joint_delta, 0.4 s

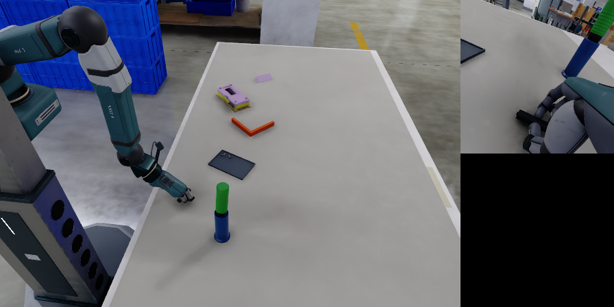R joints 97 65 116 -42 31, 33 -491 758, 29 -17 -94, -51 -86 0, 2, tips 18 34 106, 19 57 108, 6 45 63. Torso joints 710. Base. Camera -621 -732 1551, 74 10 -66, 13 -99 0

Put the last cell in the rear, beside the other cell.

R502521509432600498t501503498i501494497m500500500
